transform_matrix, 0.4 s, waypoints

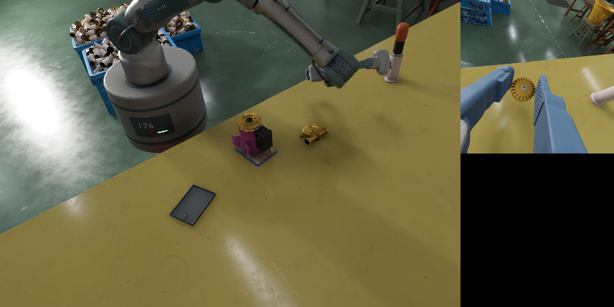R 159 601 120, -82 3 -57, -1 100 7, 38. Base. Camera 1142 394 781, -70 -10 -71, -1 99 -13
matrix: -0.573 -0.014 -0.820 0.159 -0.069 0.997 0.031 0.601 0.817 0.074 -0.572 0.120; gripper: 0.038
base: 0.000 0.000 0.000

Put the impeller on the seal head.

matrix: -0.574 0.135 -0.808 0.236 0.024 0.989 0.147 0.522 0.818 0.065 -0.571 0.166; gripper: 0.033
